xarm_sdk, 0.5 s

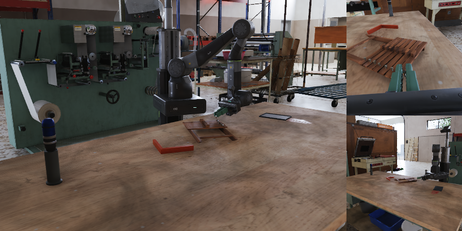R 454 63 53, 38 -89 -26, -92 -40 1, 6. Base. Camera 1902 -624 420, -93 29 -23, 30 95 -1
arm.set_servo_cartesian([454.5, 63.0, 52.9, 178.2, -74.9, -64.8])
arm.set_gripper_position(46)
base.move(0.0, 0.0, 0.0)

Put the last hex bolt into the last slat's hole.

arm.set_servo_cartesian([466.2, 58.1, 51.4, 178.3, -75.0, -64.8])
arm.set_gripper_position(0)
